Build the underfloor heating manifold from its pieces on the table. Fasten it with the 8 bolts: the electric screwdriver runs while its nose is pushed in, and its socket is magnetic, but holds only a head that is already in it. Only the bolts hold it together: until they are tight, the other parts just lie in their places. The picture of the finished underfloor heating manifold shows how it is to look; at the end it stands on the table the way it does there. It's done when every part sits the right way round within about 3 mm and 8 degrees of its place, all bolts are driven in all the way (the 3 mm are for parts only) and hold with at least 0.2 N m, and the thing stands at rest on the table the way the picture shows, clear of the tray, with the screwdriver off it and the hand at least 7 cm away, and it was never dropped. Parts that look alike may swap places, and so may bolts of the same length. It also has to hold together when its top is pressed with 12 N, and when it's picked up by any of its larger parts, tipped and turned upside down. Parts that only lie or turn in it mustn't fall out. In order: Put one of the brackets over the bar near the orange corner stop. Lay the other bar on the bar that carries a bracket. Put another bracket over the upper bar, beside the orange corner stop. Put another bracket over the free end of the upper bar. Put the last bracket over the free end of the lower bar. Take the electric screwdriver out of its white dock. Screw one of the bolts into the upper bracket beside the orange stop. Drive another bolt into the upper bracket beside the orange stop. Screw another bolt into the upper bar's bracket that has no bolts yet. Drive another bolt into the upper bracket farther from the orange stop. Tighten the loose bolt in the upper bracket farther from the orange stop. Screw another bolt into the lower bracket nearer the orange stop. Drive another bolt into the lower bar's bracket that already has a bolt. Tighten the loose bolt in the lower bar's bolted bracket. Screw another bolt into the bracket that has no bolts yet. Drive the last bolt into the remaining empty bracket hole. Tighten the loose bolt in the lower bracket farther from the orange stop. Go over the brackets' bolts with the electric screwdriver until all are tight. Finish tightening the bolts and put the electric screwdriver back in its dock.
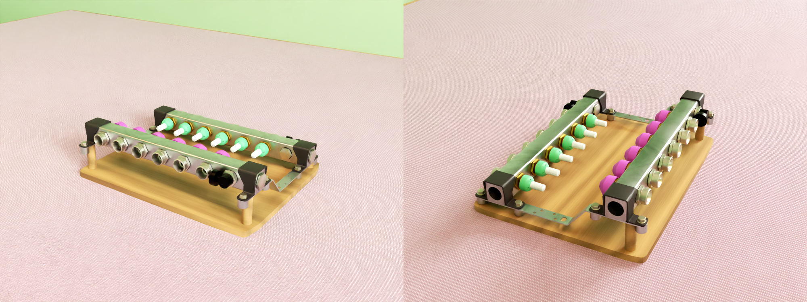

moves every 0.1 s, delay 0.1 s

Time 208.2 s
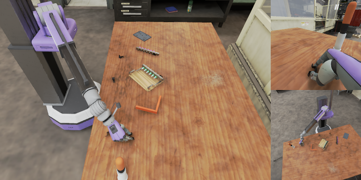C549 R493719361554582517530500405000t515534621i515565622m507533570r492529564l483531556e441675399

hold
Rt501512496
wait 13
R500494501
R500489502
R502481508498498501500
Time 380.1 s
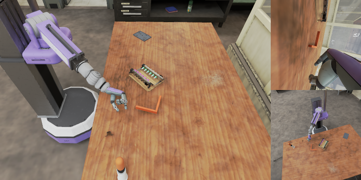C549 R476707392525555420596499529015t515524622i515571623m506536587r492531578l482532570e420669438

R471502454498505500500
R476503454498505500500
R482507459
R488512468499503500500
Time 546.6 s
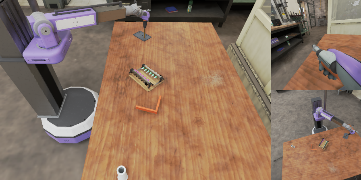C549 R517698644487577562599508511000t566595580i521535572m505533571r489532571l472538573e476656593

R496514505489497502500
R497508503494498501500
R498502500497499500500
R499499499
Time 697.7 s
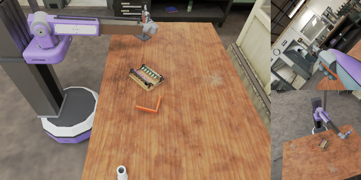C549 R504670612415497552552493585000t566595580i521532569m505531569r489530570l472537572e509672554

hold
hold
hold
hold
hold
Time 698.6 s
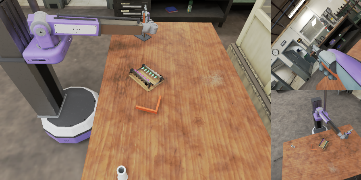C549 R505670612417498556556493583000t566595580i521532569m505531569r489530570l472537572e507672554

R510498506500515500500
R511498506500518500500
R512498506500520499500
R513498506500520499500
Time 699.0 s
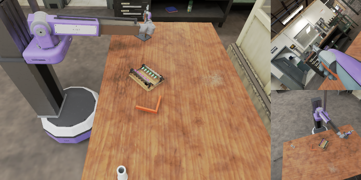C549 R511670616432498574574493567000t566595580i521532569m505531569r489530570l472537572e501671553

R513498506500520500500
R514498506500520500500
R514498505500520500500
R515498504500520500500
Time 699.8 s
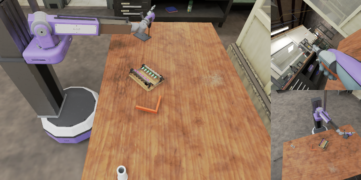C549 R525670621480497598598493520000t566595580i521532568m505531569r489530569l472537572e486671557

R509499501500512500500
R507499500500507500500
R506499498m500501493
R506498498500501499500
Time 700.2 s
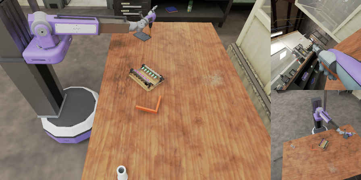C549 R529670622491497600599493509000t566595580i522532568m505531569r489530569l472537572e484671560

R505498498
Ri500501494
hold
hold
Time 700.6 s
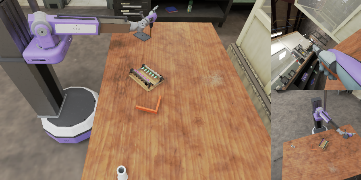C549 R531670622491497600599493508000t566595580i522532568m505531569r489530569l472537572e485671560

hold
hold
hold
hold
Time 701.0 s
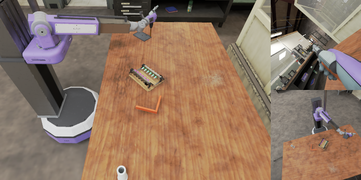C549 R531670622491497600599493508000t566595580i522532568m505531569r489530569l472537572e485671560

R499498499
R498497499
R498493499
R497490500499499499500
R492492503497496497500
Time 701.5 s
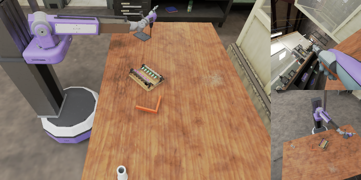C549 R530669622491497600599493509000t566595580i521532568m505531569r489530569l472537572e485670560

R487497507494493495500
R482501510491490493500
R478503512490487492500
R475504512489485491500
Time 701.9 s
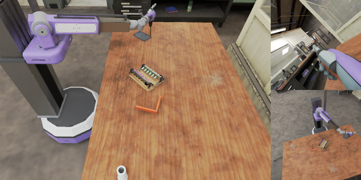C549 R524669625481506598597487520000t566595580i521532568m505531569r489530569l472537572e485668560

R475505512489485491500
R475506510488485491500
R475508509488485491500
R475510507488485491500
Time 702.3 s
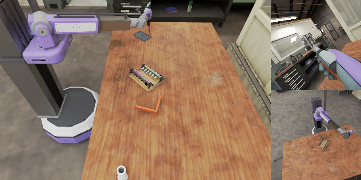C549 R514673630463524590589480542000t566595580i521532568m505531569r489530569l472537572e486665563

R475511505489485491500
R475512503488485491500
R475513501488485491500
R476513500488485490500
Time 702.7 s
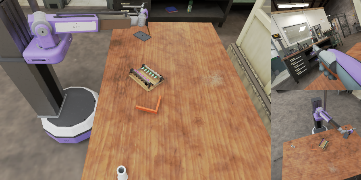C549 R502680631449544574574478564000t566595580i522532568m505531569r489530569l472537572e486663565

R477513498489485490500
R477514496489485490500
R478515495488485491500
R479515494488485491500
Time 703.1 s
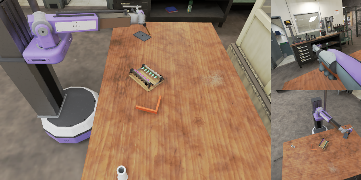C549 R494686630443559557558480579000t566595580i522532568m505531569r489530569l472537572e486661568

R480515492488485491500
R481515489489486490500
R482515487489485490500
R482515487489485490500
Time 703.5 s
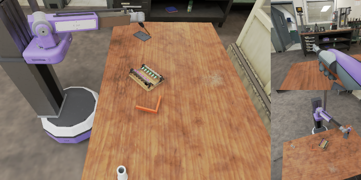C549 R486694626442573536539487591000t565595580i522532568m505531569r489530569l472537572e484660571

R484515487488485491500
R486514486489487491500
R488513487490488492500
R491510490493492494500
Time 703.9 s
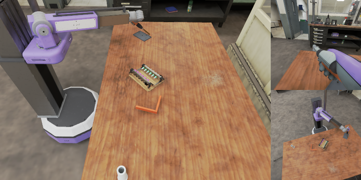C549 R480702619446583513520498598000t565595580i522532568m505531569r489530569l472537572e482659574

R496506495496495496500
R498502498
hold
hold
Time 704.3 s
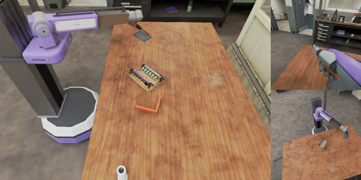C549 R478705617449586505513502599000t565595580i522532568m505531569r489530569l472537572e481659575

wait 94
R500499501500501499500
R502500504500503499500
R504501508500506499500
R505502512500508499500
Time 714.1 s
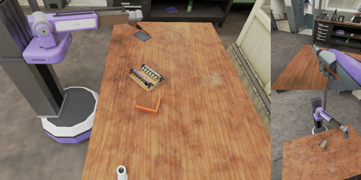C549 R479705619449586507516502599000t565595580i522532568m505531569r489530569l472537572e481660575

R504502515500509499500
R504503515500509499500
R504502513500508499500
R503501510500507499500
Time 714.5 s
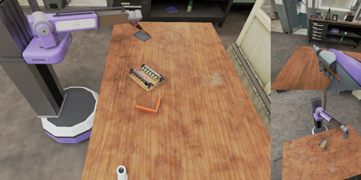C549 R481707625450585513528502596000t565595580i522532568m505531569r489530569l472537572e480662579

R501500506
R500499502500502499500
hold
hold
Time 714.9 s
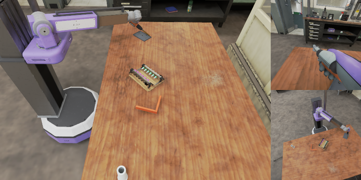C549 R482708628450585515533502594000t565595580i522532568m505531569r489530569l472537572e479662580

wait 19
R500499499
R501500499
R502501498
R502501498
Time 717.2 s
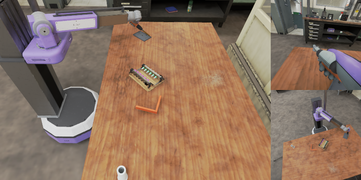C549 R482708628450585515533502594000t565595580i522532568m505531569r489530569l472537572e480663580

R501500498
R500500499
R499500499
R498500499
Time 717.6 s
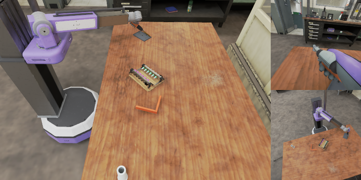C549 R483709628450585516533502594000t565595580i522532568m505531569r489530569l472537572e480664579

R499499499
R500500499
hold
hold
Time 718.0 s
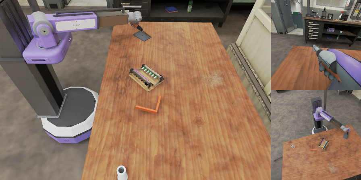C549 R483710627451586515533502594000t565595580i522532568m505531569r489530569l472537572e480664580

R500499499
hold
R500498498
R501496498
hold
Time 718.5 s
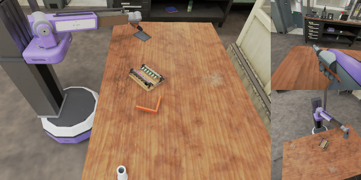C549 R483710627451586515533502594000t565595580i522532568m505531569r489530569l472537572e480664579

R501496499
R500496499
R498495500
R496493501
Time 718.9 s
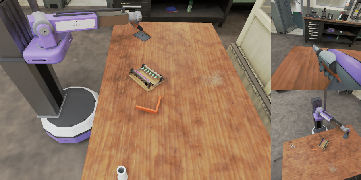C549 R483709627450585515533502594000t565595580i522532568m505531569r489530569l472537572e480663579

R496491501
R497492500
hold
hold
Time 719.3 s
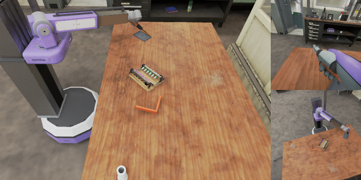C549 R482707628450585515533502594000t565595580i522532568m505531569r489530569l472537572e479661580

hold
hold
hold
hold
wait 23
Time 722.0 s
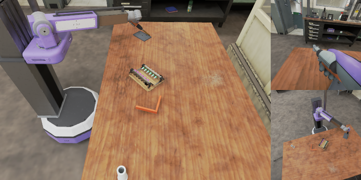C549 R482707628450585515533502594000t565595580i522532568m505531569r489530569l472537572e479661580

hold
hold
hold
hold
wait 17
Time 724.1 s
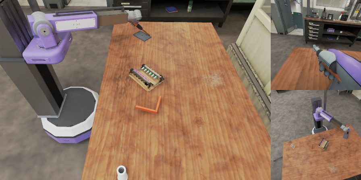C549 R482707628450585515533502594000t565595580i522532568m505531569r489530569l472537572e479661580

hold
hold
hold
hold
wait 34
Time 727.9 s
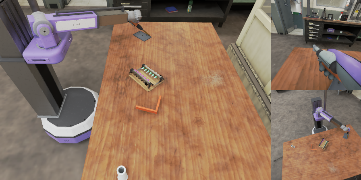C549 R482707628450585515533502594000t565595580i522532568m505531569r489530569l472537572e479661580

hold
hold
hold
hold
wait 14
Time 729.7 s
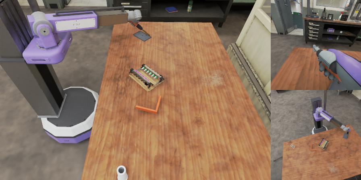C549 R482707628450585515533502594000t565595580i522532568m505531569r489530569l472537572e479661580

hold
hold
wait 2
R500495497501501499500
R500493493502502500500
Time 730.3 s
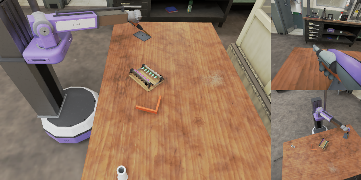C549 R482707628450585516533502594000t565595580i522532568m505531569r489530569l472537572e479661579

R500488485503504501500
R500483476505506503500
R502476466508509505500
R504472459510511506500
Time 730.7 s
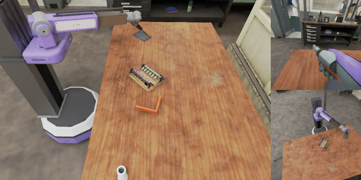C549 R483701619448581527541496591000t565595580i522532568m505531569r489530569l472537572e478659568

R505470454511512507500
R504471453511512507500
R504472451511512507500
R504472449511512507500
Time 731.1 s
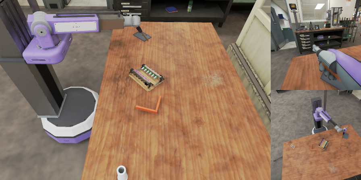C549 R485689601447569548557488581000t565595580i522532568m505531569r489530569l472537572e474656545

R505473448511512507500
R504475449511511507500
R503476450510511507500
R503476449510511507500
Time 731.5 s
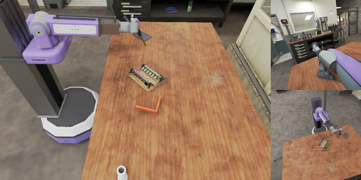C549 R487678581450555567572483567000t565595580i522532568m505531569r489530569l472537572e469655523

R503477448510510506500
R503478448510510506500
R504479449509510506500
R504480448509510506500
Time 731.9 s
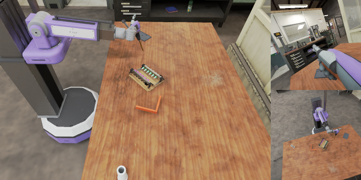C549 R489669561457539581583481553000t565595580i522532568m505531569r489530569l472537572e464654504

R504481448509510506500
R504481448510510506500
R504482449509510506500
R504483448509509506500
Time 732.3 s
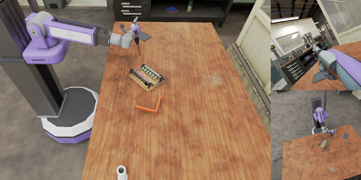C549 R492661540467524591591483537000t565595580i522532568m505531569r489530569l472537572e459654487

R503484448509509506500
R503485447509509506500
R502486447509509506500
R502487448509509506500
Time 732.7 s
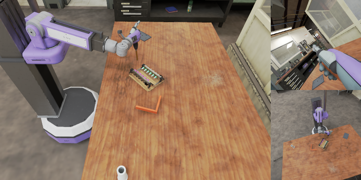C549 R494654518479509597597487522000t565595580i522532568m505531569r489530569l472537572e454653471

R501490454508508506500i500500494m501501493
R501493461506507505500
R500500475504505503500r500500494
R500506489i500501494m500501493
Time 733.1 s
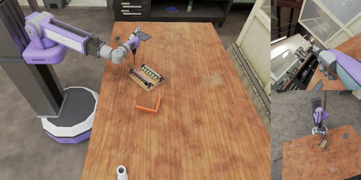C549 R495651502489498599599492511000t565595580i522531567m505530568r489530569l472537572e450654460

R499508498
hold
Rm500501492
hold
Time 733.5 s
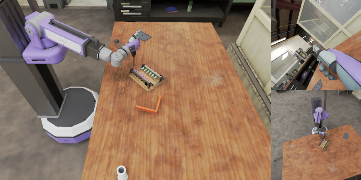C549 R495654502489498599599493511000t565595580i522531567m505530568r489530569l472537572e450656460

R500499500
hold
hold
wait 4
R499499500499500501500
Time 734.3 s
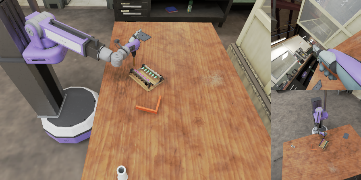C549 R495654502489498599599493511000t565595580i522531567m505530568r489530569l472537572e451656460

hold
R499498500499500500500
hold
hold
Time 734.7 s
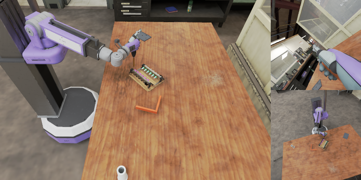C549 R495653502489498599599493511000t565595580i522531567m505530568r489530569l472537572e450656460

hold
hold
hold
hold
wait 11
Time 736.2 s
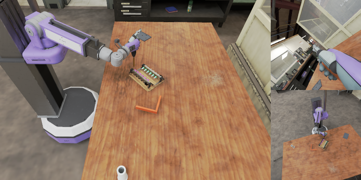C549 R495653502489498599599493511000t565595580i522531567m505530568r489530569l472537572e450656460

hold
hold
hold
hold
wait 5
